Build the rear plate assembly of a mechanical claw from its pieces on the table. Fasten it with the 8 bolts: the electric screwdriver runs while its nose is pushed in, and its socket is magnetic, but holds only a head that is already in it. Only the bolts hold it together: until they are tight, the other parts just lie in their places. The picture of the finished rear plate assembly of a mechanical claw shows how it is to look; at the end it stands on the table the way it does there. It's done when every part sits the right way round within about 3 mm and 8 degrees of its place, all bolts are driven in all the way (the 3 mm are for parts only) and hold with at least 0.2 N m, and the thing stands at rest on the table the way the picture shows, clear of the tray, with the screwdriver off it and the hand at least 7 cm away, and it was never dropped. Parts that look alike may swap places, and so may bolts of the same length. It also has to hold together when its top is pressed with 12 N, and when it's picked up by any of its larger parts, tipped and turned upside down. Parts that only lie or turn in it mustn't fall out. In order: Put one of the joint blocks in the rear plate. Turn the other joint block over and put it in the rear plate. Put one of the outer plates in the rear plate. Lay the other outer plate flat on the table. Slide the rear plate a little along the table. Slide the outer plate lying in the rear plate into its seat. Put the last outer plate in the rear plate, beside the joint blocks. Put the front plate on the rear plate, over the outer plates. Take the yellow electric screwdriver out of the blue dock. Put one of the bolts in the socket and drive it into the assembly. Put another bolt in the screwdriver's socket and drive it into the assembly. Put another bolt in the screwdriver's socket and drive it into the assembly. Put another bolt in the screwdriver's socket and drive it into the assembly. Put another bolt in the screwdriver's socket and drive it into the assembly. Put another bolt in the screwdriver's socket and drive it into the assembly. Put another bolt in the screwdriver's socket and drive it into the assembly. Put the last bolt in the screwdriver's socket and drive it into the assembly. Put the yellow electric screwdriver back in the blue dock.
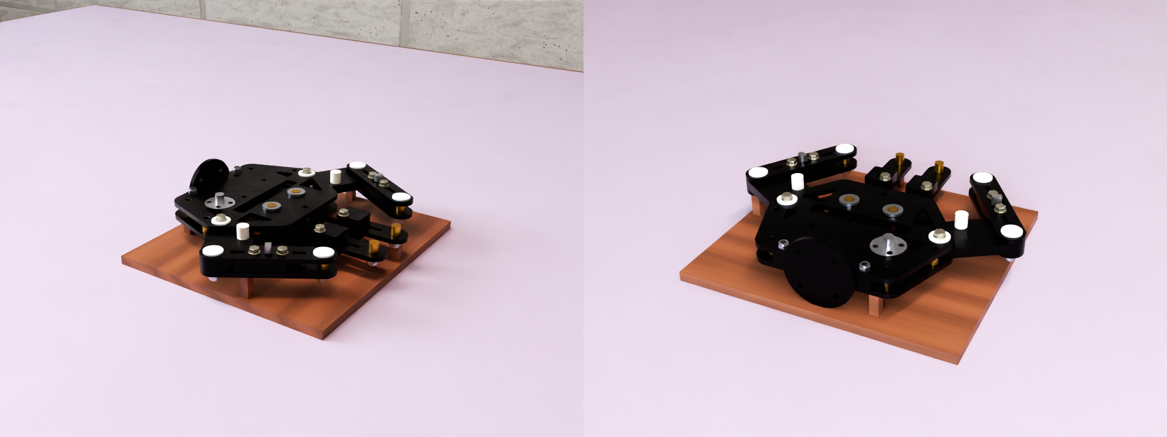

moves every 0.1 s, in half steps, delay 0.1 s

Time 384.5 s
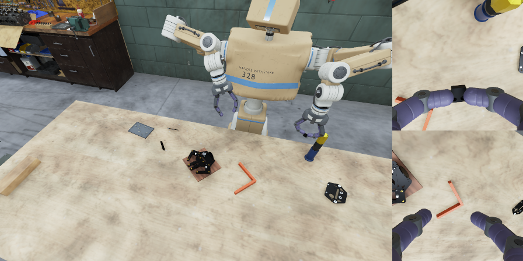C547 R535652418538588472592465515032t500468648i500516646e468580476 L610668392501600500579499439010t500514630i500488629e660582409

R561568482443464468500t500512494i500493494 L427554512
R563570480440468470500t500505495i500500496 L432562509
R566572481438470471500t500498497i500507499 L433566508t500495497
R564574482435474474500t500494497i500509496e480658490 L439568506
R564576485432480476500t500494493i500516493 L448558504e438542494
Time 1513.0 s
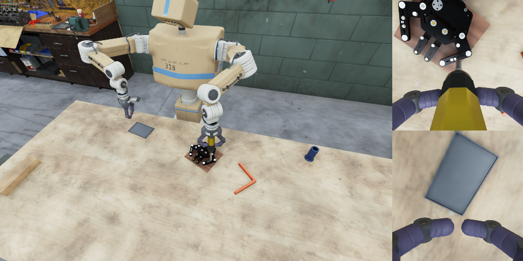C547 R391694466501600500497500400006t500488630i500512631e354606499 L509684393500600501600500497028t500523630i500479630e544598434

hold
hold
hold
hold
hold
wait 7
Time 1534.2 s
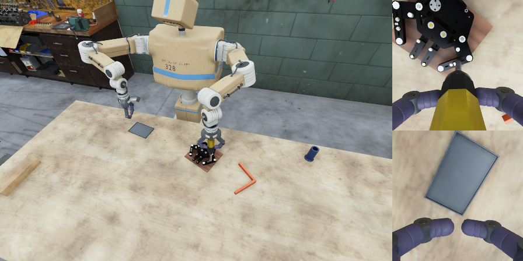C547 R391694466501600500497500400006t500488630i500512631e354606499 L509690395500600500600500497028t500523629i500478629e546608432

hold
Lt500484492
Li500524488
hold
hold
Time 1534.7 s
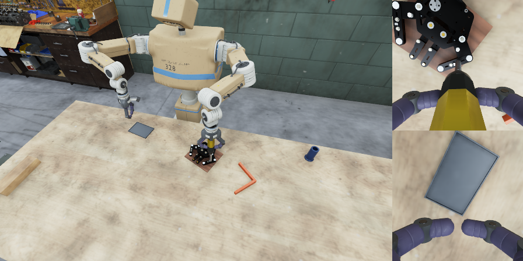C547 R391694466501600500497500400006t500488630i500512631e354606499 L509690395500600500600500497028t500523629i500478629e546608432

Le496520498
hold
L502502503
hold
hold
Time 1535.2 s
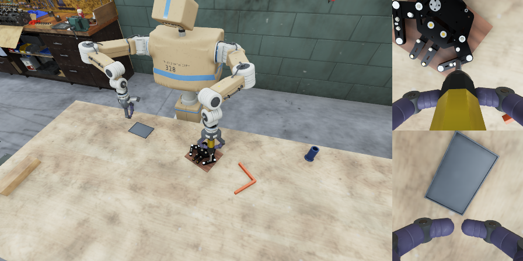C547 R391694466501600500497500400006t500488630i500512631e354607499 L509690395500600500600500497028t500523629i500479629e546610432

hold
L502504503
hold
hold
hold
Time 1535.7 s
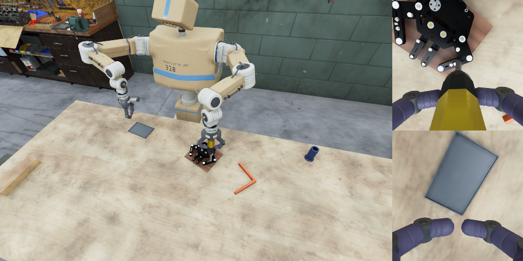C547 R391694466501600500497500400006t500488630i500512631e354607499 L509690394500600500600500497028t500523629i500479629e546610431

hold
hold
hold
hold
hold
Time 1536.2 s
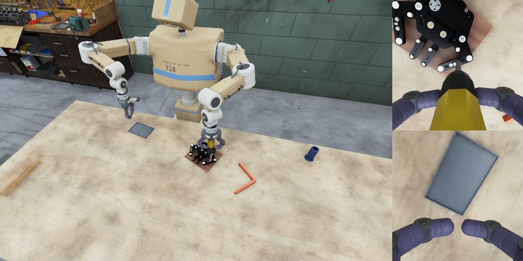C547 R391694466501600500497500400006t500488630i500512631e354607499 L509690394500600500600500497028t500523629i500479629e546610431

hold
hold
hold
hold
hold
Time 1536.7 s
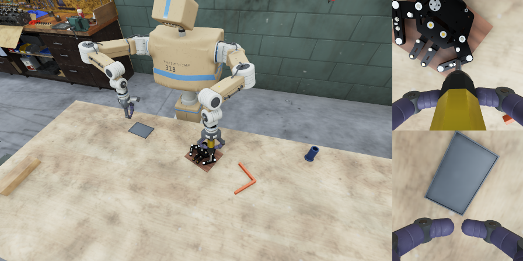C547 R391694466501600500497500400006t500488630i500512631e354607499 L509690394500600500600500497028t500523629i500479629e546610431

hold
L501502504
hold
hold
L502502503
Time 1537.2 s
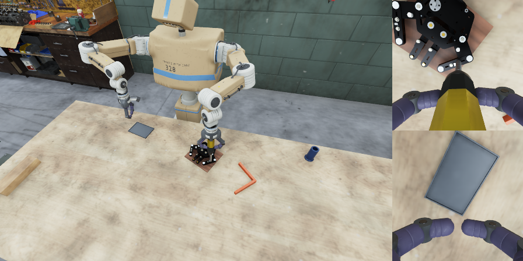C547 R391694466501600500497500400006t500488630i500512631e354607499 L509690395500600500600500497028t500523629i500479629e546610431

L502504503
hold
hold
hold
hold
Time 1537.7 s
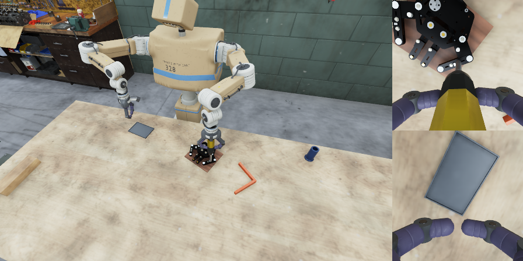C547 R391694466501600500497500400006t500488630i500512631e354607499 L509691395500600500600500497028t500523629i500479629e546611431

hold
hold
hold
hold
hold
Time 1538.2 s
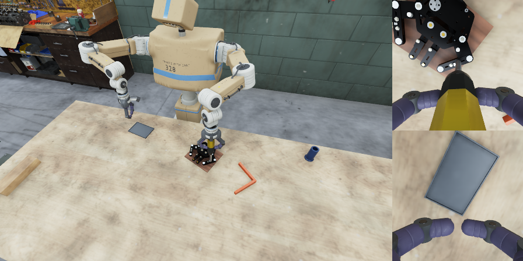C547 R391694466501600500497500400006t500488630i500512631e354607499 L509691395500600500600500497028t500523629i500478629e546611431

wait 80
Lt500484491
hold
hold
hold
hold
hold
hold
hold
Li500524488
hold
hold
hold
hold
hold
hold
hold
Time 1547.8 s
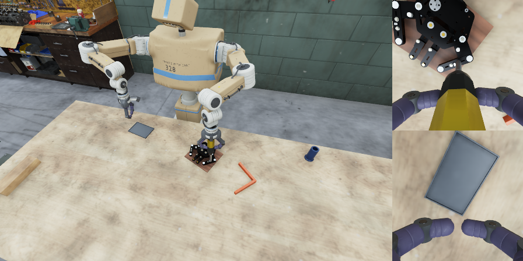C547 R391694466501600500497500400006t500488630i500512631e354607499 L509691395500600500600500497028t500523629i500478629e546611431

hold
hold
hold
hold
hold
L502504503
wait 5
L502504503
hold
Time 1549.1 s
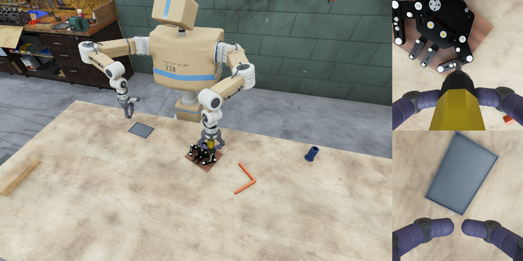C547 R391694466501600500497500400006t500488630i500512631e354607499 L509691394500600500600500497028t500523629i500478629e546611431

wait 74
L502498503
L502494503
L505492504500500503500
L512494503500500510500e527494502
L522498503500500520500
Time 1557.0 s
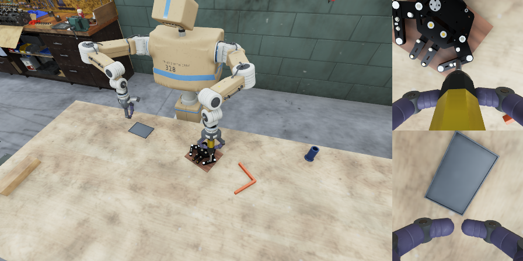C547 R391695466501600500497500400006t500488630i500512631e354607499 L509690394499600500600501497028t500523629i500478629e549610432

L532500503502500529500e580500513
L537502502502500533500
L537504502501500534500
L531504502500500530500
L528502501501500524500
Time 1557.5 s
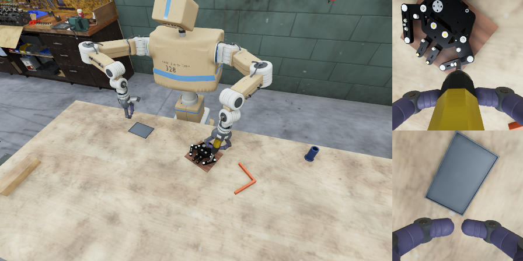C547 R391694466501600500497500400006t500488630i500512631e354607499 L517691394473596501596527497028t500523629i500478630e571613437

L520500500500500517500
L513496500500500513500
L508492501500500507500
L504486502
L502482503
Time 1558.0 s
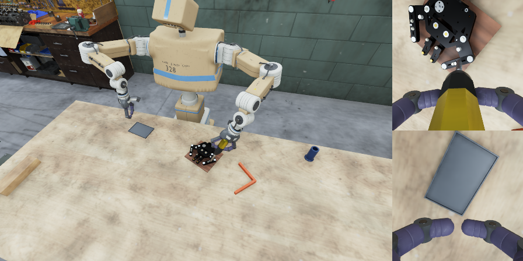C547 R391694466501600500497500400006t500488630i500512631e354607499 L520691394461592502592539497028t500523630i500479630e577616439

L501480504
hold
hold
hold
L500494503
hold
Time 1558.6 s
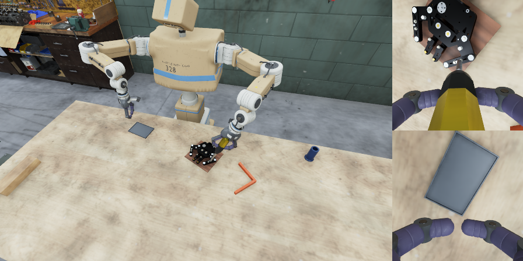C547 R391694466501600500497500400006t500488630i500512631e354607499 L521689394461592502592539497028t500523630i500479630e577614440

hold
hold
hold
hold
hold
Li500524486
Lt500484491
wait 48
Lt500484492
hold
hold
hold
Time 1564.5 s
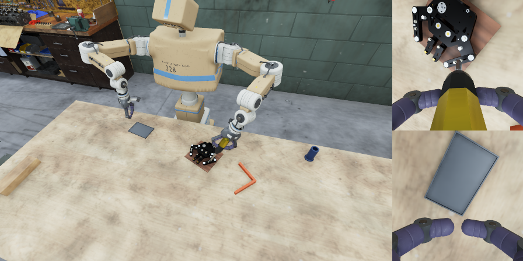C547 R391694466501600500497500400006t500488630i500512631e354607499 L521689394461592502592539497028t500524630i500479630e577614440

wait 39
R501488502e504486499 L506482508
R501474502e507468500 L514462515
R502458503e508454504 L528442531499500496500
R502448503e510448510 L542430549499500488500t500483491e532448529
R501452504 L552440566499500478500e530440533
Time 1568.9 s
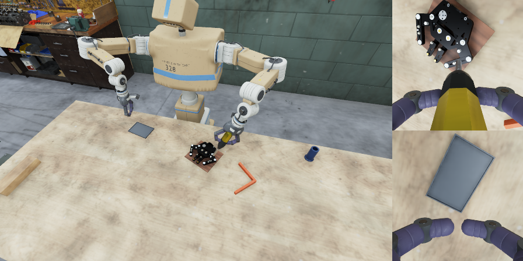C547 R392687466501600500497500400006t500488630i500512631e355599501 L526679400465594501593535497028t500524630i500479630e583608444

R498460504e507466510 L556454578500500470500e524438535
R498476501 L561468584500500463500e515438534
L565478584501500462500e508442531
R498496501 L554480569500500467500e502448526
L538484551500500477500t500484491
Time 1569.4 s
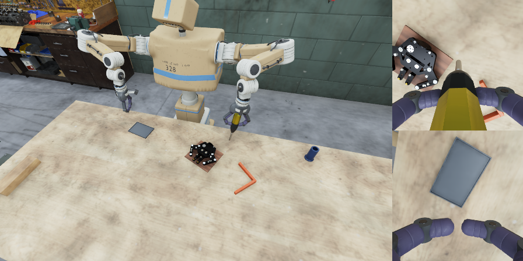C547 R392682466501600500497500400006t500488630i500512631e356594502 L542672419492600499600508497028t500523630i500479630e589593454

L523490530502500486500
hold
L501494504
hold
hold
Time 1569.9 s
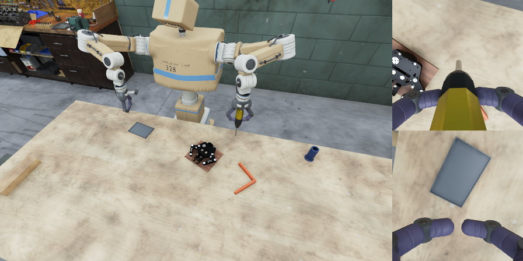C547 R392682466501600500497500400006t500488630i500512631e356594502 L545671423498600500600502497028t500523630i500479630e589592455

hold
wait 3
B500504500
B500512500
B500521500
L506498501 B499531500
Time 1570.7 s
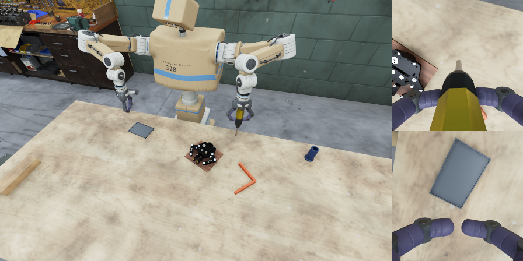C547 R394682465501600500497500400006t500488630i500512631e361594501 L548671422499600500600501497028t500523630i500479630e594592453

B499540500
B499549500
B499556499
B499562499
B499567500
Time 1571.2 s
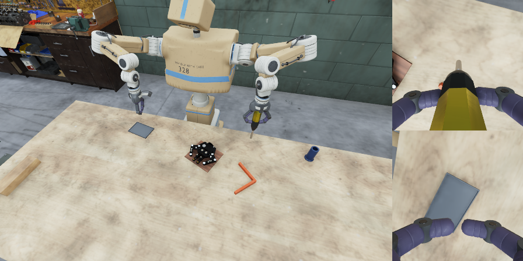C547 R418682459501600500497500400006t500488630i500512631e386594494 L571671415499600500600501497028t500523630i500479630e619592446

B499568500
B499572500
B499571500
B499571500
B499567500
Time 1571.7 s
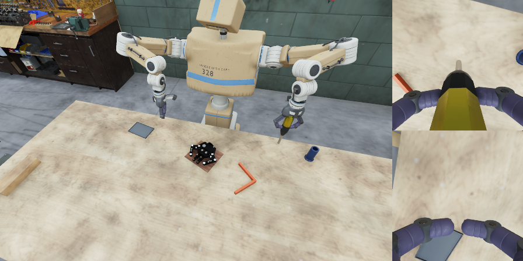C547 R450682450501600500497500400006t500488630i500512631e414594486 L603671406498600500600502496028t500523630i500479630e647592438

B499562500
L495494504499500498500 B499556500
B499551499
B499541500
L498494504 B499532500
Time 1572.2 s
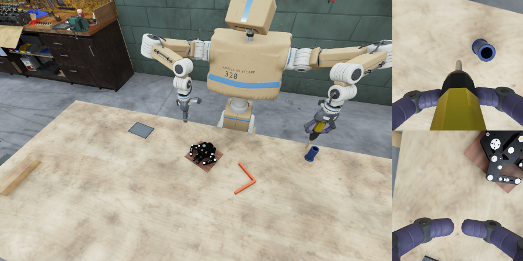C547 R480682441501600500496500400006t500488630i500512631e444594477 L634671397499600500600501496028t500523630i500479630e677592428

B499524500
B500513500
hold
hold
hold
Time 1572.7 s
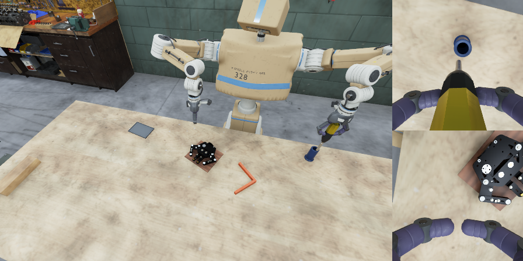C547 R491682438501600500496500400006t500488630i500512631e455594474 L644671394499600500600501496028t500523630i500479630e687592426

hold
hold
hold
hold
hold
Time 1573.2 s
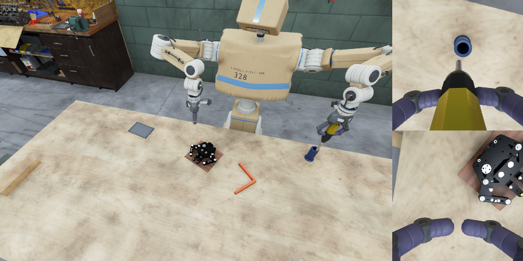C547 R491682438501600500497500400006t500488630i500512631e455594474 L644671394499600500600501496028t500523630i500479630e688592426

hold
hold
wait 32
L501496504
L504504515
L509516526e510506507
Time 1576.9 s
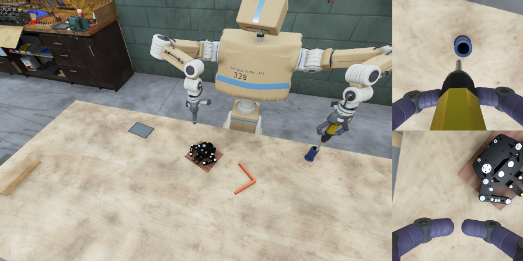C547 R490682438501600500496500400006t500488630i500512631e455594474 L644672395499600500600501496028t500523630i500479630e688593426

L510526530
L510536527
L506548518
L502558509
L500558503
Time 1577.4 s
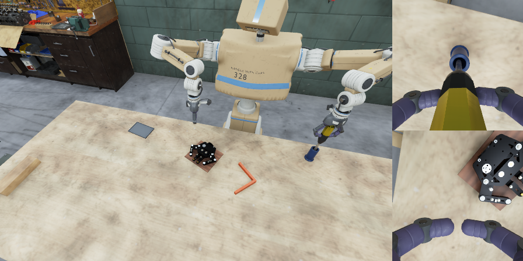C547 R490682438501600500496500400006t500488630i500512631e455594474 L646684400499600500600501496028t500523630i500479630e691598426

L500554503499500498500
L501544504
L501530504
L500518503
L498510504
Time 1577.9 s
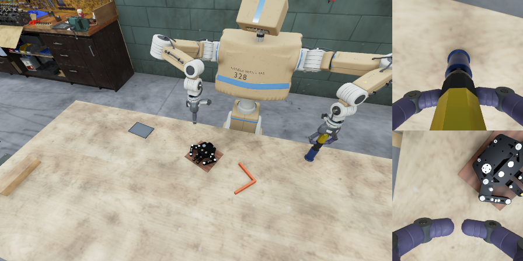C547 R490682438501600500496500400006t500488630i500512631e455594474 L647696400500600500600500496028t500523630i500479630e690604423

hold
hold
L498498501
hold
hold
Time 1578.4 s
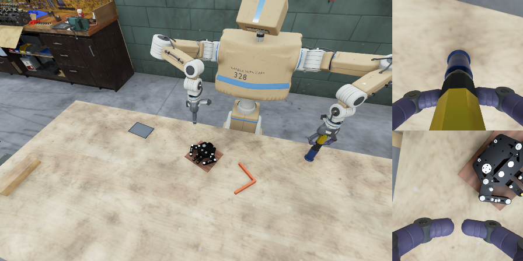C547 R490682438501600500496500400006t500488630i500512631e455594474 L646697400500600500600500496028t500523630i500479630e690604423

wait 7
L500500503t500490495i500515492
Lt500498499i500503499
Lt500502500i500499500
Lt500502500i500498500
Li500499500
Lt500503500i500497500
Lt500505501i500494500
Lt500504500
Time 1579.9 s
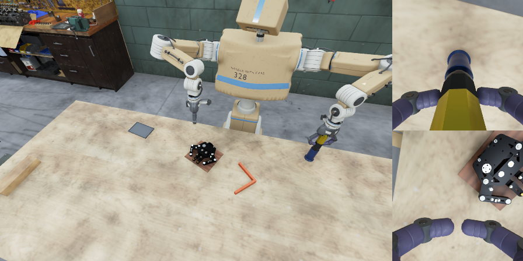C547 R490682438501600500496500400006t500488630i500512631e455594474 L646697400500600500600500496035t500527630i500476630e690604423

Lt500501500i500497500
Lt500499500
hold
Lt500499500
Lt500503500i500497500
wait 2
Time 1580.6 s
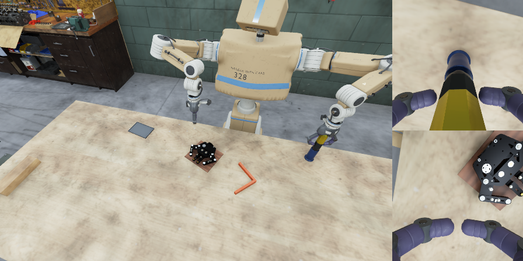C547 R490682438501600500496500400006t500488630i500512631e455594474 L646697400500600500600500496043t500530630i500470630e690604423

hold
L500490503
L500474503
L498454501
L498438501
L498426501
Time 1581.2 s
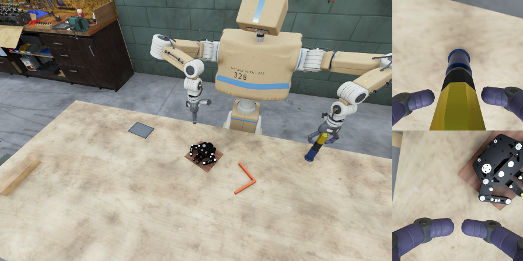C547 R490682438501600500496500400006t500488630i500512631e455594474 L646691400499600500600501496047t500532630i500469630e691601425

L500420500
L501416502e494456515
L500418503e489446518
L498428504
L498442504e485458514
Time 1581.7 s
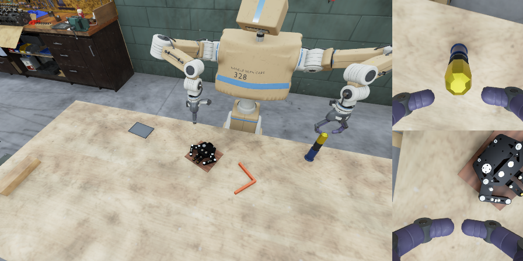C547 R490682438501600500496500400006t500488630i500512631e455594474 L646670400499600499600501496047t500532630i500469630e691591430

L500460503
L500480503
hold
L500498503
hold
